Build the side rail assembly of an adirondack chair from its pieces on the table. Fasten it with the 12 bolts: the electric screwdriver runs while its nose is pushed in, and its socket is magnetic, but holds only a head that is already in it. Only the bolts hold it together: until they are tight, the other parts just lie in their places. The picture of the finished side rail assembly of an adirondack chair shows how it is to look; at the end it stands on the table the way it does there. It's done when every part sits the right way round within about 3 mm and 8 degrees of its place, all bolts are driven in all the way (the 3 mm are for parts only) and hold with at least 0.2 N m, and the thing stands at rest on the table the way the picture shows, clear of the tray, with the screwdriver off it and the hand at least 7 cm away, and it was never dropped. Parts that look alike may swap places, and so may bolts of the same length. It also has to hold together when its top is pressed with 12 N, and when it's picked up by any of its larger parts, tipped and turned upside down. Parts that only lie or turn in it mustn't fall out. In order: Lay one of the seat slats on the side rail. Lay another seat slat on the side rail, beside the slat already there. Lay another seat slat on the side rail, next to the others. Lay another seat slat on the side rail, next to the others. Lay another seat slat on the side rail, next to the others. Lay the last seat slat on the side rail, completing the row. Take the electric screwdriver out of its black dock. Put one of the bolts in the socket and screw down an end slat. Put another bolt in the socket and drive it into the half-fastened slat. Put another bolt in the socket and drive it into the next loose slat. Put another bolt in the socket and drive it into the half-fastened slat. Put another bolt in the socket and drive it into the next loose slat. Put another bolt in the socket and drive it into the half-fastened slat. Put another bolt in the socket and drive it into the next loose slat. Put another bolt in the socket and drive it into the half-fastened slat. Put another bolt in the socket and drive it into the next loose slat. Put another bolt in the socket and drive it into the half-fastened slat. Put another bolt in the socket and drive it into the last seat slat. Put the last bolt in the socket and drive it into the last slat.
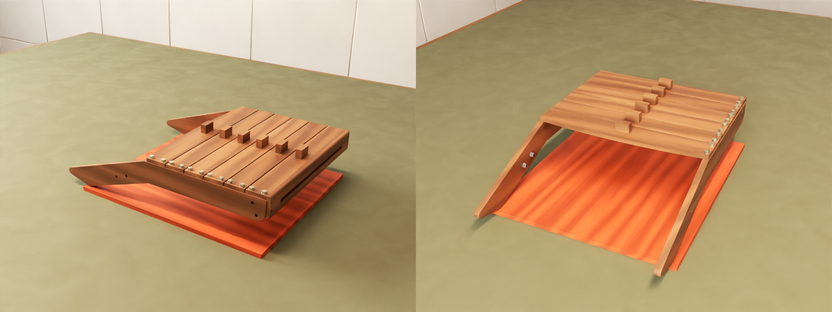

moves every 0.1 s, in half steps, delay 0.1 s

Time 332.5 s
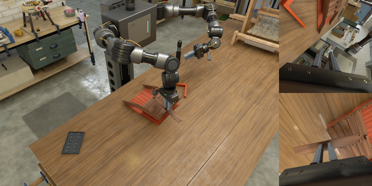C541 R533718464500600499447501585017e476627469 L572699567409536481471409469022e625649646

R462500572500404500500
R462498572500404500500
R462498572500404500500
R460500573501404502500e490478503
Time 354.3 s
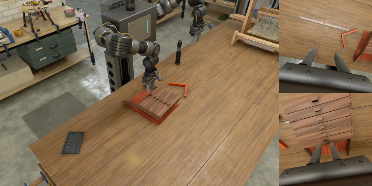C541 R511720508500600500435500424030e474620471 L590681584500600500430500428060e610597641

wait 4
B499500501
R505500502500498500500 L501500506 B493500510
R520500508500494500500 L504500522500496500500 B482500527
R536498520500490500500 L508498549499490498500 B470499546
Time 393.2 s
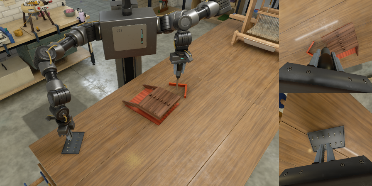C541 R396738430500600500499500600009e375641482 L551685503499600501401500483035e602599536

R488518496498496499500
R493510496
hold
hold
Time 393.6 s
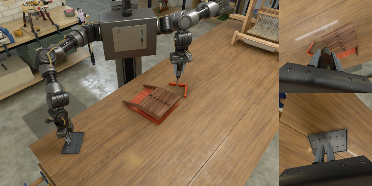C541 R394741429501600500497500600009e375644482 L551684503499600500401500483035e601600536

hold
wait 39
R500500500500502500503
R502506501
R502512501500504500500
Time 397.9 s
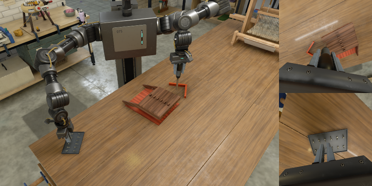C541 R394741429501600500497500600009e375644482 L551685503499600501401500483035e601600536

R502520501500506500500
R502526501500508500500
R502528501500508500500
R500524500500506500500
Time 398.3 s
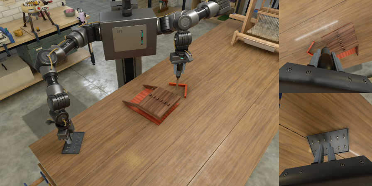C541 R395744429501600500500500600012e375647481 L551685503499600501401500483035e601600536

R500516500
R500510500
R500504500
hold
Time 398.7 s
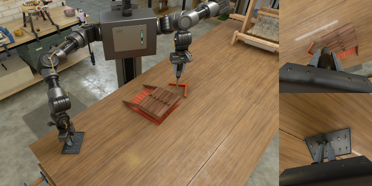C541 R395748429501600500503500600012e376650481 L551685503499600501401500483035e601600536

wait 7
R500500500
R502502501
R502504501
R500506500
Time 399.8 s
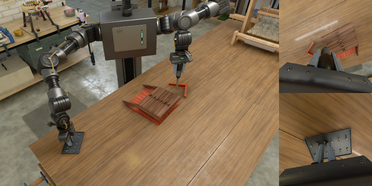C541 R395749429501600500503500600012e376650481 L551685503499600501401500483035e601600536

R500506500
R500506500
hold
R500504500
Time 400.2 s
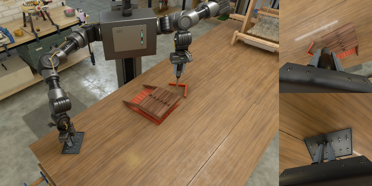C541 R395750429501600500503500600012e377651481 L551685503499600501401500483035e601600536

R499504502
R499506502
R499506502
R500500500
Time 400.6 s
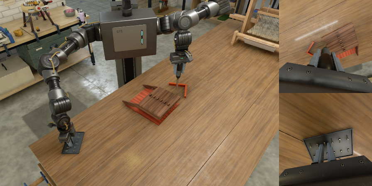C541 R395750429501600500503500600012e377651481 L551685503499600500401499483035e601600536

hold
hold
hold
hold
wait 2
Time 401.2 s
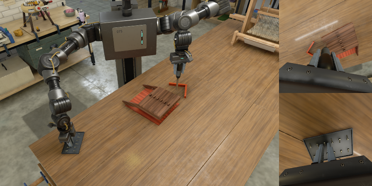C541 R395750429500600500503500600012e377651481 L551685503499600501401500483035e601600536

hold
hold
R500500500500500500495
R499500502
R499500502499502502497
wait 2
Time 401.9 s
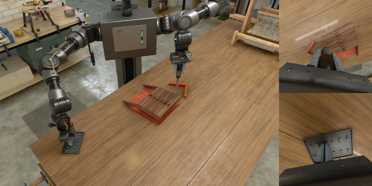C541 R395750429500600500504500600002e377651481 L551685503499600501401500483035e601600536

R498500499500500500497
hold
hold
hold
